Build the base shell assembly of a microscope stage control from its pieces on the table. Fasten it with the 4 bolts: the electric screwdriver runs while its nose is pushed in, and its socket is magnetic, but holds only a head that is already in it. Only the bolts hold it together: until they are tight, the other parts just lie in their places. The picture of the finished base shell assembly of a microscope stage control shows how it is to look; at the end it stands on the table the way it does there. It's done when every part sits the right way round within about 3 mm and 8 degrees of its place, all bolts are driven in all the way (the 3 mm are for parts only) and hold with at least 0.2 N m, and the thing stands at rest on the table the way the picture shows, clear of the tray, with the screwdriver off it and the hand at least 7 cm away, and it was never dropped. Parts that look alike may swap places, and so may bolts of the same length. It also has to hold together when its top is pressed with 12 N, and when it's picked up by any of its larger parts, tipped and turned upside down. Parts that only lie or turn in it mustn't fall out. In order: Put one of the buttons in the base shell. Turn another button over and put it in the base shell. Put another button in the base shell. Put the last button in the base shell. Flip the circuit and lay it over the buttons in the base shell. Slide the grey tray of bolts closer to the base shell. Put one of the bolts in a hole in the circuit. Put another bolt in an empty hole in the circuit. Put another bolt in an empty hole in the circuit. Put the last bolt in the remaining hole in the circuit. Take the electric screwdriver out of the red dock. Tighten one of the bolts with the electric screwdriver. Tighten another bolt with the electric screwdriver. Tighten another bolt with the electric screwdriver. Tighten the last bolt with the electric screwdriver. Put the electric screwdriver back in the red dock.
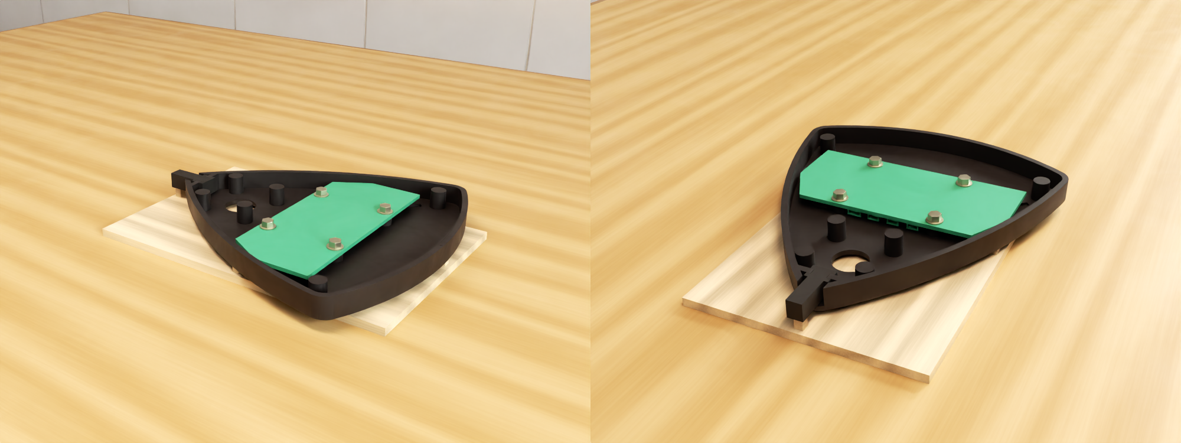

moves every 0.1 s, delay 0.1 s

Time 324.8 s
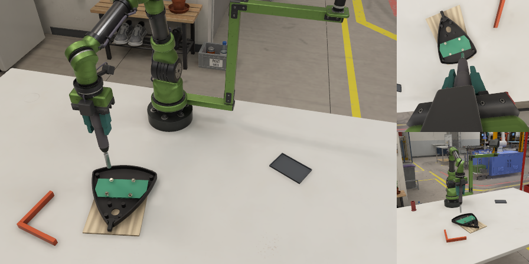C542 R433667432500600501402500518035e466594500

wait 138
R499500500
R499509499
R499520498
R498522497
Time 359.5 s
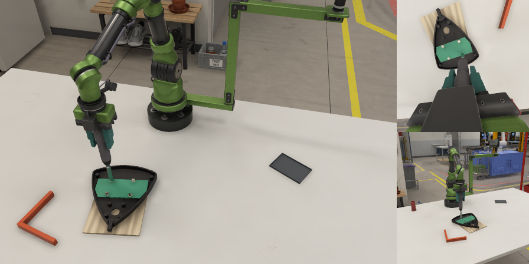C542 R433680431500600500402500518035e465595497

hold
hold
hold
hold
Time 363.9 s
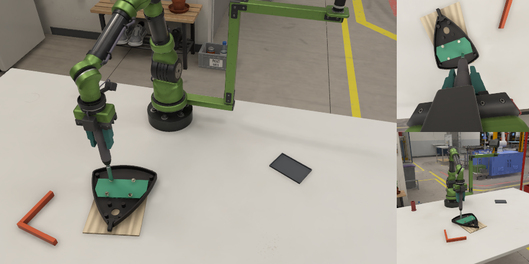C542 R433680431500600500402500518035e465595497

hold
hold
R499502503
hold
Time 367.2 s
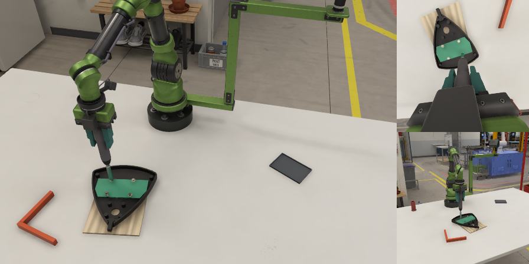C542 R432680432500600499402500518035e465595497

hold
hold
hold
hold
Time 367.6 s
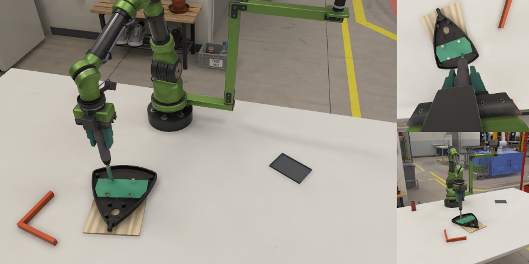C542 R432680432500600499402500518035e465595497

hold
hold
hold
hold
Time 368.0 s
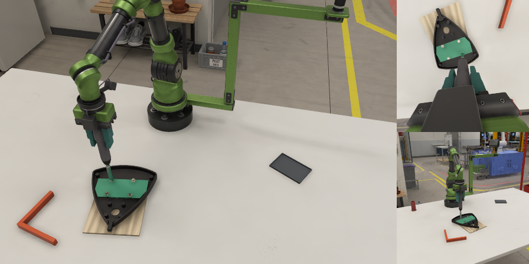C542 R432680432500600499402500518035e465595497

hold
hold
hold
hold
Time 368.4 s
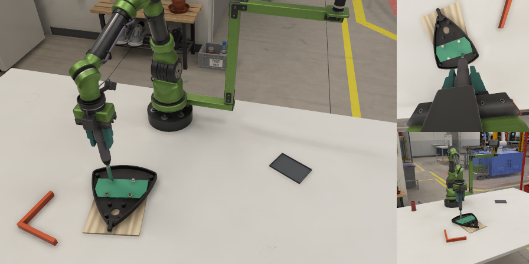C542 R432680432500600499402500518035e465595497

hold
hold
hold
hold
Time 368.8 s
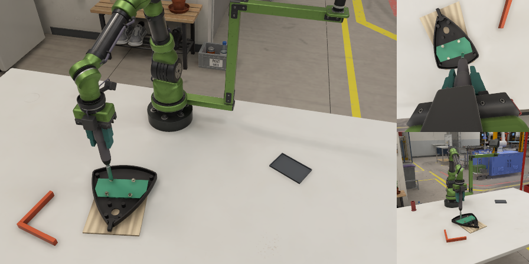C542 R432680432500600500402500518035e465595497

hold
hold
hold
hold
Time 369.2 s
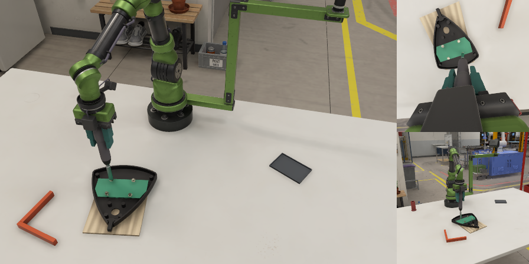C542 R432680432500600500402500518035e465595497

hold
hold
hold
hold
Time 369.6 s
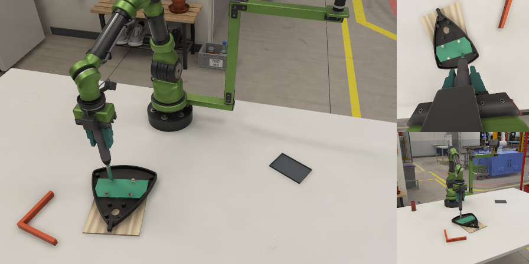C542 R432680432500600500402500518035e465595497

hold
hold
hold
hold
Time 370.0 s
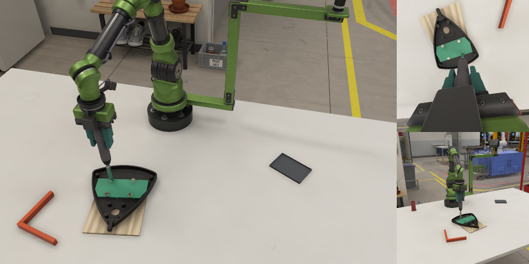C542 R432680432500600500402500518035e465595497

hold
hold
hold
hold
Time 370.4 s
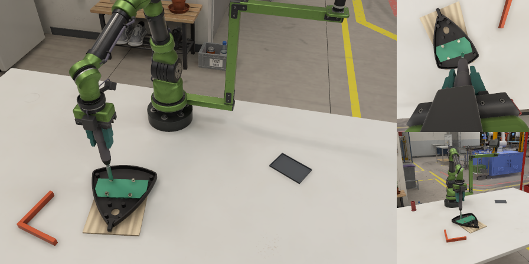C542 R432680432500600500402500518035e465595497

hold
hold
hold
hold
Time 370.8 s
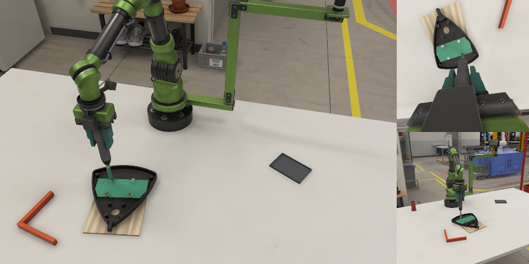C542 R432680432500600500402500518035e465595497

R500503502
hold
R500504502
R500505502
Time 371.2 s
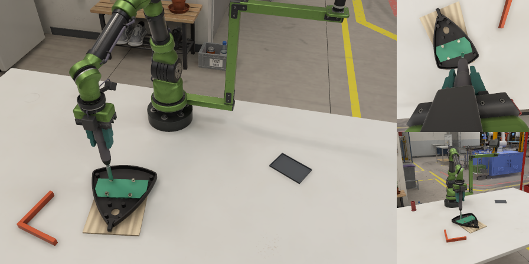C542 R432680432500600500402500518035e465595497

R500506502
R500506502
R500506502
R500506502
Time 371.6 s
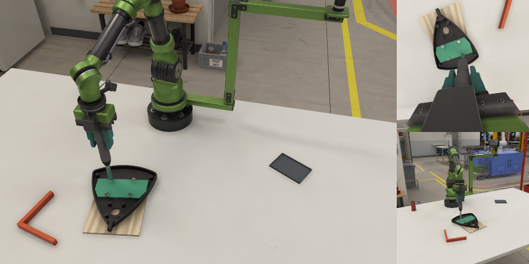C542 R432681432500600499402500518035e465595497

R500506502
hold
hold
hold
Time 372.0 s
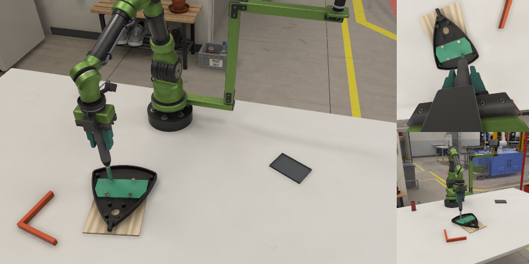C542 R432681432500600499402500518035e465595497

hold
hold
hold
hold
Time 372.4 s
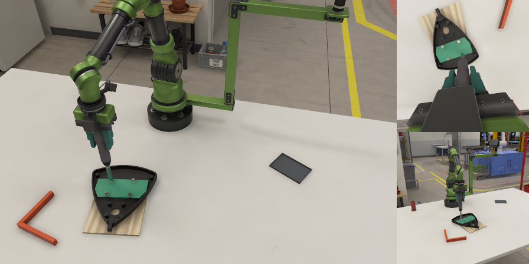C542 R432681432500600499402500518035e465595497

hold
hold
hold
hold
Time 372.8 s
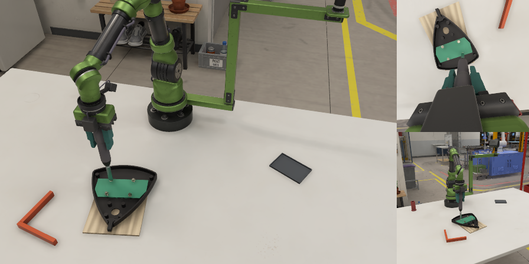C542 R432681432500600499402500518035e465595497

hold
hold
hold
hold
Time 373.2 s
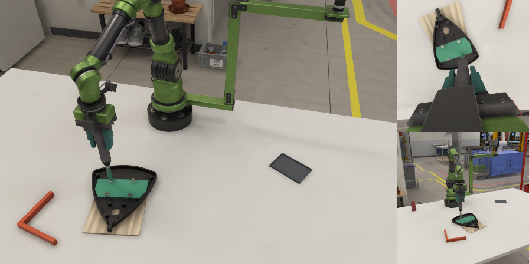C542 R432681432500600499402500518035e465595497

hold
hold
hold
hold
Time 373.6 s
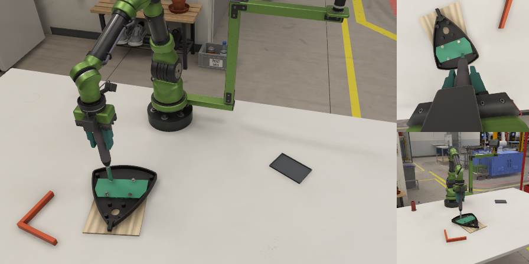C542 R432681432500600499402500518035e465595497

hold
R501506502
hold
hold
